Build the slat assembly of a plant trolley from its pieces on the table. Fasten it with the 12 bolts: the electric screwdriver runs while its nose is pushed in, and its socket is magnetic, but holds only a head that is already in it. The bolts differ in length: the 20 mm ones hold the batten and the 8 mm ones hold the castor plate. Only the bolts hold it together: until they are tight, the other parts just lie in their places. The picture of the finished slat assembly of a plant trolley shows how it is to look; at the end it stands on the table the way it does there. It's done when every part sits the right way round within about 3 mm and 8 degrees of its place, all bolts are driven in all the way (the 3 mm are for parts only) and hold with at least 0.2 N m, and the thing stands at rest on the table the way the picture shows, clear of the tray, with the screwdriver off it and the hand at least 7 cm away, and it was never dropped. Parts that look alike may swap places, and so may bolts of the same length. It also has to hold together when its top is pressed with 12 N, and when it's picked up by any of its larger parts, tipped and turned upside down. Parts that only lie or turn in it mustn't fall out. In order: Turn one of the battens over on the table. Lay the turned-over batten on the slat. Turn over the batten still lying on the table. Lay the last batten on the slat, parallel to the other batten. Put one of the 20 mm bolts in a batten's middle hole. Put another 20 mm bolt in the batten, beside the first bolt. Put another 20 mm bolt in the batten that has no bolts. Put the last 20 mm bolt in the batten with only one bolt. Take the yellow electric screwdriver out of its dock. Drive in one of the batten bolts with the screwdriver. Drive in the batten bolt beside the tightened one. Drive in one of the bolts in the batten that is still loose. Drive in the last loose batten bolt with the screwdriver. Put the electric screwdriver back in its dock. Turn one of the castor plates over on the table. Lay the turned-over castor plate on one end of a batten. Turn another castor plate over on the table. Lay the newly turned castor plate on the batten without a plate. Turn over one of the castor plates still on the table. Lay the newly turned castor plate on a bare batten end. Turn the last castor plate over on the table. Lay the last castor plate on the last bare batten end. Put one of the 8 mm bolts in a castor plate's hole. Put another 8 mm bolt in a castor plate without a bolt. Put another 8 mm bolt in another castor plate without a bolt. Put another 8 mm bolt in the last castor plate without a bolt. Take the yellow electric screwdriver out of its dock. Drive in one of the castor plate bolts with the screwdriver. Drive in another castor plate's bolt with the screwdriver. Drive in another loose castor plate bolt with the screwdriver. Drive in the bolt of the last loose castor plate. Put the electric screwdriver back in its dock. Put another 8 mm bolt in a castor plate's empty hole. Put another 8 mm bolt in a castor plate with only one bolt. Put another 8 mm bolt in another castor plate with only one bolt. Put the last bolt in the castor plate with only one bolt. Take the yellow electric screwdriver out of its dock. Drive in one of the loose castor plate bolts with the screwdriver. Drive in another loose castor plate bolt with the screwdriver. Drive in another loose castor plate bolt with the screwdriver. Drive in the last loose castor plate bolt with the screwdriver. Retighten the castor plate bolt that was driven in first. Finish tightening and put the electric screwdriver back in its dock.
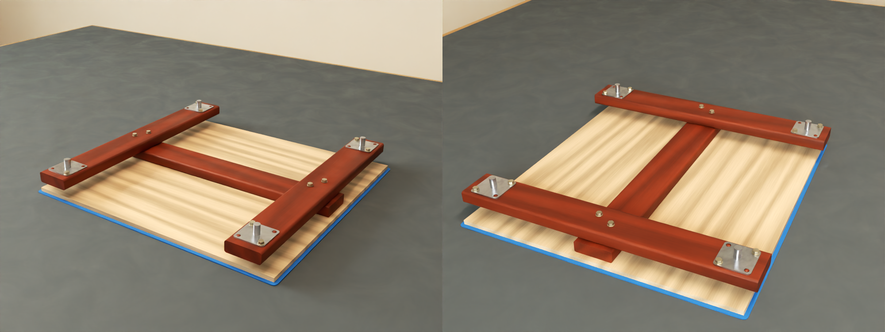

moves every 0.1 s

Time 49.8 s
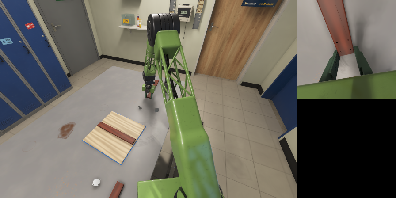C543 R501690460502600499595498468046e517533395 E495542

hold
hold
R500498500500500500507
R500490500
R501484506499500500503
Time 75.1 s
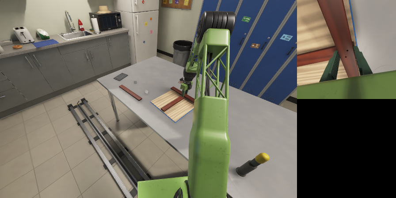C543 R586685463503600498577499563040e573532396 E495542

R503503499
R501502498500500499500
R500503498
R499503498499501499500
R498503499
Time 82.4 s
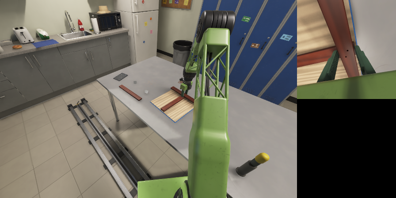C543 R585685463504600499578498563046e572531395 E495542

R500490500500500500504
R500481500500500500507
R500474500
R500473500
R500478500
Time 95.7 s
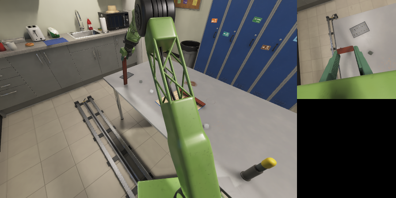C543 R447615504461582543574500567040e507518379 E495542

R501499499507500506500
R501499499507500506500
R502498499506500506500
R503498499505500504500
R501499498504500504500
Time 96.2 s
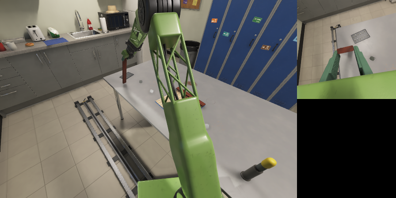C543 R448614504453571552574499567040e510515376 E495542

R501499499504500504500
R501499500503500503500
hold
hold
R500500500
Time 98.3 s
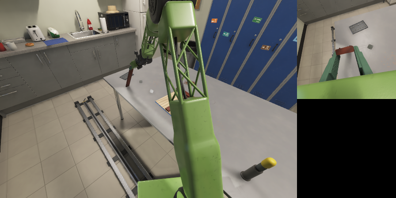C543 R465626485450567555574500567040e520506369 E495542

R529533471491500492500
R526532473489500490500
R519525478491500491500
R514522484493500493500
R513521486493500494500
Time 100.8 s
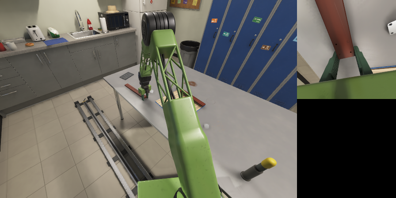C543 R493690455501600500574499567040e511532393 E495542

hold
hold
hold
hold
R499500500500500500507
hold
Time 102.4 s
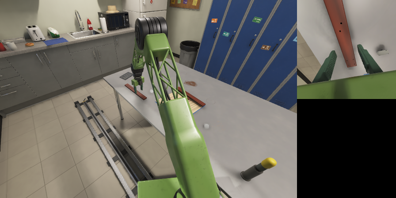C543 R476680473502600500574499567062e504536394 E495542

R476502526
R482503520
R488504513
R494502507
R498501502
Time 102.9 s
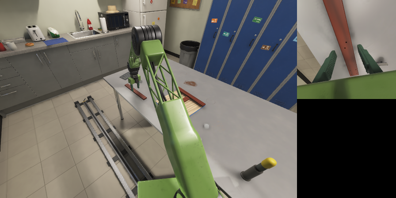C543 R469681481502600500574499567062e499545398 E495542

hold
hold
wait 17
R500501501500500500493
R498506502
R496511504500500500494
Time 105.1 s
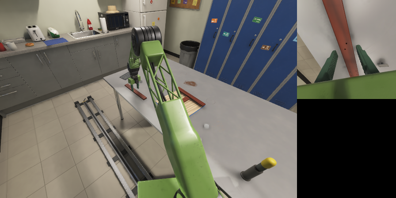C543 R468683482502600500574499567050e499546399 E495542

R496513503
R498512502500500500496
R499511501
R500511500
R500506499
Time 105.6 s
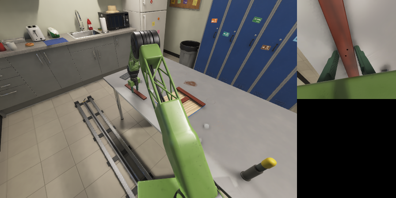C543 R467689483502600500574499567047e497550402 E495542

R500501500
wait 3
R500500500
R500501500
R500502500500500500483
hold
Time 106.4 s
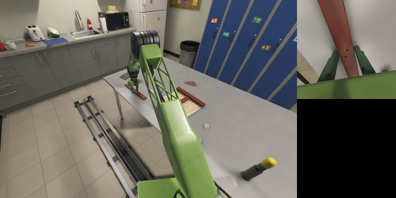C543 R467689483502600500574499567047e497551402 E495542

hold
hold
hold
hold
R500497500
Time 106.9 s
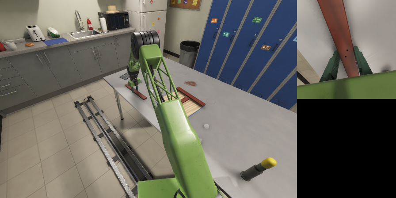C543 R467690483502600500574499567040e497551402 E495542

R500491501
R499484501
R499479501
R500479500
R500483500
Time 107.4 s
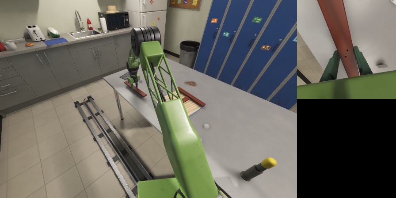C543 R467680483502600500574499567040e498546399 E495542

R500489500
R500495500
hold
hold
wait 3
R505499497
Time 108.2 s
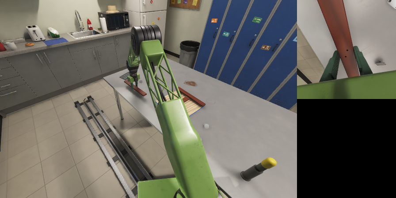C543 R467678483502600500574499567040e499545398 E495542

R512496493
R521493487500501500500
R528491481
R535490478500501500500
R539491477500502500500
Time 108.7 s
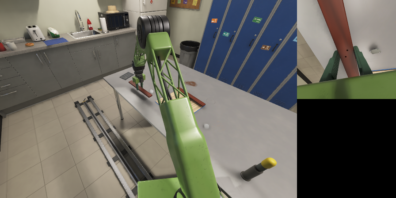C543 R482674474501600501575498566040e506535394 E495542

R540493475499502500500
R540495475
R540497475500501500500
R540497475500502500500
R541498475
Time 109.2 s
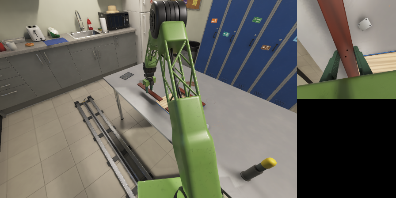C543 R505672460501600501577499564040e520523387 E495542

R541500476499502499500
R541501476
R540501475500502500500
R540503474
R538503474500501500500
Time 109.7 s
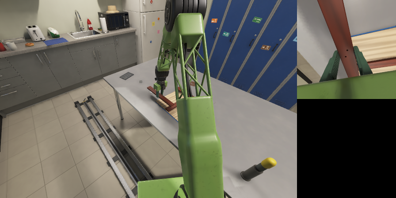C543 R527674446501600501579499561040e534516383 E495542

R538505474499502500500
R540507475
R539509477500501499500
R536510479500501499500
R529509483500501500500
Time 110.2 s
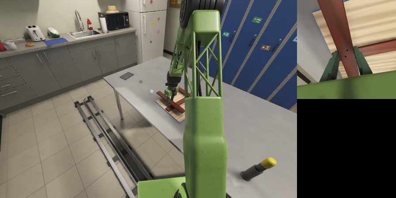C543 R548678433501600500581499559040e548513381 E495542

R520506488500501500500
R511502492
hold
hold
hold
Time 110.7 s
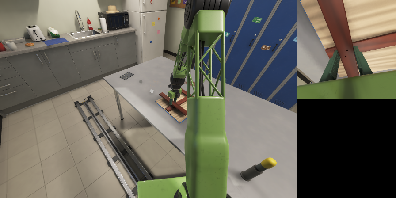C543 R552679430501600500581499559040e552513381 E495542

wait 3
R500500500
R498500498
R493502492
R488503486
R486504484
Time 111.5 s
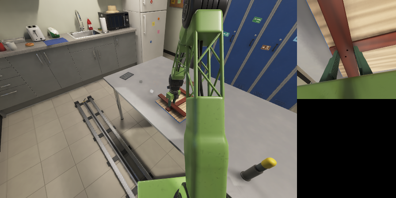C543 R549681426501600501581498559040e550513380 E495542

R487505485
R490507488
R494506492
R497505496
R499504499
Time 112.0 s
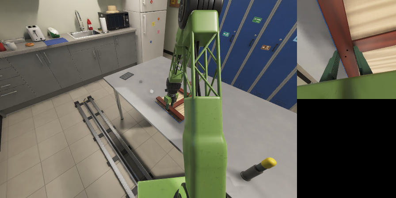C543 R545684421501600500581499559040e546513381 E495542

R500503500
R500503500
R500503500
hold
R500502500
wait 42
R499500500
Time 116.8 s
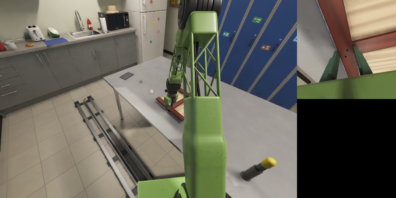C543 R545685421501600500581499559040e546514382 E495542

hold
hold
R499500500500500500514
R499500500500500500507
hold
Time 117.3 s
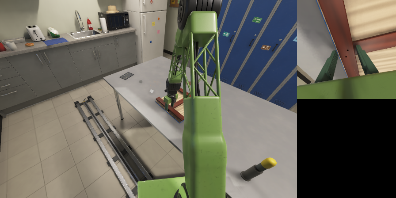C543 R545685421502600500581498559049e546514382 E495542

hold
hold
hold
R501497500500500500504
R501489500
R497481502499502501509
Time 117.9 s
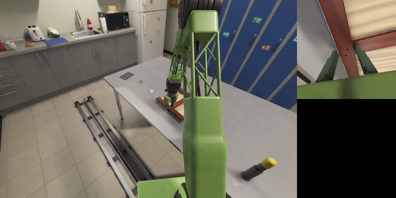C543 R545683421502600500581498559051e546513380 E495542

R490478509497507503500
R483481518495511505506
R475486528493516507500
R470490535491520509505
R468494538490521510500
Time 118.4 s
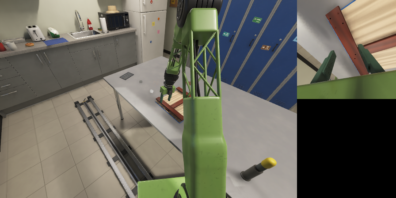C543 R534673433490599490592513536065e544513380 E495542

R468496538491521510506
R468496538491522510500
R469497538491522510506
R468498539491522510500
R467498539491522510506
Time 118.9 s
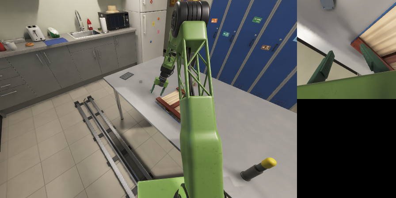C543 R516670455467592482594533492077e542525392 E495542

R467498540491522510500
R467498540491522511506
R466497541491522511500
R466497541491522510506
R467497541491522510500
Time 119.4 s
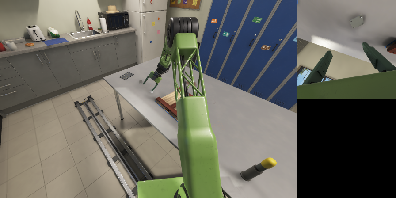C543 R497668478443581485575543449092e539539403 E495542

R468498541492522510506
R468499541492522510500
R468500542491522510504
R470501542491522510500
R471502542491522510500
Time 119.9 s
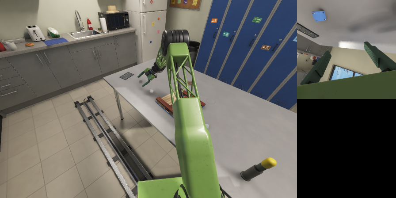C543 R480667501426567498539541418101e535553411 E495542

R471503543491523510500
R472505545491523510503
R472504545492522510500
R471504545492522509500
R470506544491523509500
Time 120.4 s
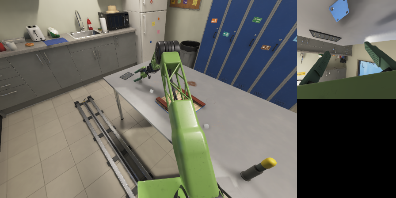C543 R464669525419555520495528404104e527568418 E495542

R472506544491523510500
R473507544491523510500
R474507542492522509500
R476507539492520508500
R480507534493518507500
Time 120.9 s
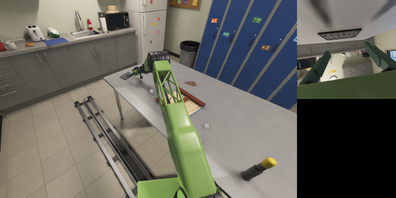C543 R449672548422546543455506411104e516584423 E495542

R486506525495514505500
R492504516498509503500
R497503507499504502500
R500502502
hold
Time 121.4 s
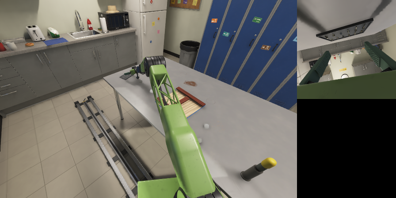C543 R444673555426545551443498418104e511590424 E495542

hold
hold
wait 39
R500500500500500500487
R495502499500501500500
R488505497500501500464
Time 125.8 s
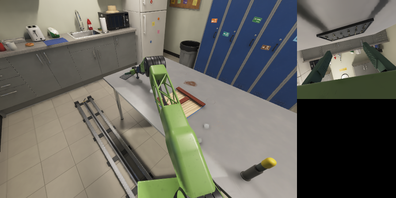C543 R443674555427545551442498419091e511590424 E495542

R479508495500502500500
R473512495500503500462
R469513493500503499500
R471513493500503499479
R477510494501503500500
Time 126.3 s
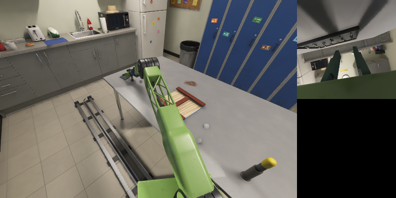C543 R429680552429545555438499421028e500592422 E495542

R484509496
R491506498500501500500
hold
hold
hold
hold
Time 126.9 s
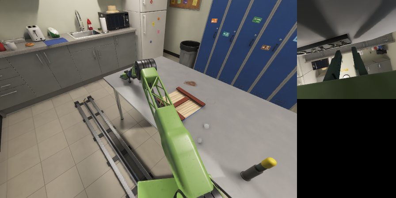C543 R425682551430545556437499423030e497594421 E495542

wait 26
R499500500500499500486
R496504500500495500500
R495507499500492500489
R496508500500494500500
R497504501500497500500
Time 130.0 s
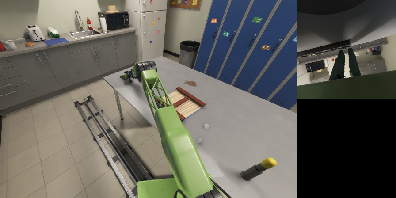C543 R423685551426545550443499418012e498599423 E495542

hold
R500502502500500501497
R501500502
R501501502500500500500
R501500501
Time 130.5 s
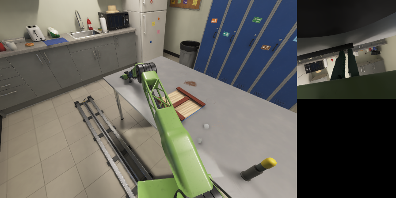C543 R423686552425544549444499417009e498601423 E495542

R501502501
R500503501
R500503501
R500502500
hold
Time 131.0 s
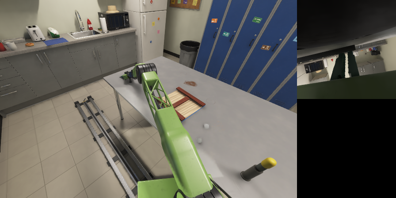C543 R423687552425544550444499417009e498603424 E495542

hold
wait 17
R500501500500500500495
R500501500500500500495
R500501500500500500493
hold
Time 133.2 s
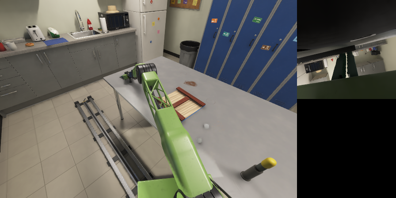C543 R423687552425544550444499417006e498603424 E495542

hold
R500496500
R500491500
R500488500
R500490500
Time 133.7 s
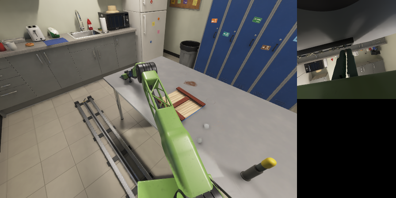C543 R423684552425544550444499417006e498600423 E495542

R500495500
R500498500
hold
hold
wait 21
R503500498499500499500
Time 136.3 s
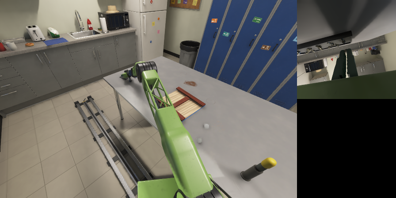C543 R423682552425544550444499417006e498599423 E495542

R510498494498500498500
R520494489497500496500
R532491484495500494500
R540490479494500492500
R543490477493500491500
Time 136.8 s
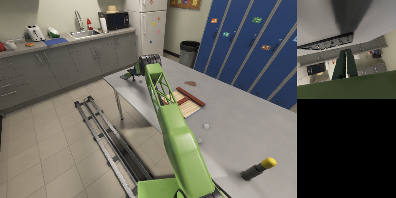C543 R436679545430553547444498417006e505584420 E495542

R544491476492500490500
R546492476492501490500
R547493475492501491500
R549493474492500490500
R549493474492500490500
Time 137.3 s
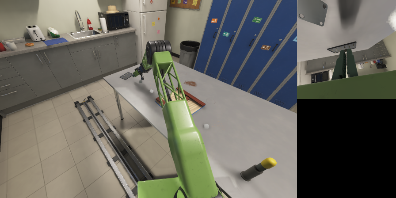C543 R462674532441571539442497418006e517563414 E495542

R547494473492500490500
R547496473492500490500
R547497474492501490500
R548498475492501490500
R549498476492500490500
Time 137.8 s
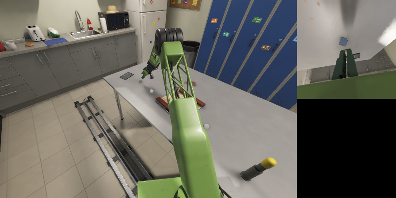C543 R488672517455585529440496420006e528548408 E495542

R549498476492500490500
R549498475493501490500
R549499474493501490500
R548498475492501490500
R547499475492501490500
